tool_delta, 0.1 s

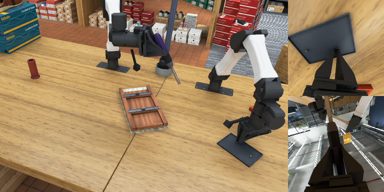R 90 408 849, 98 -5 -19, 19 -1 98, 27. L 408 710 686, -1 100 -1, -15 0 99, 10. Camera 725, 2 59 81, 100 -3 0

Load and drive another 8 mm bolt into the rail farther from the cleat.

R500500500500500500490 L500502500500500500490
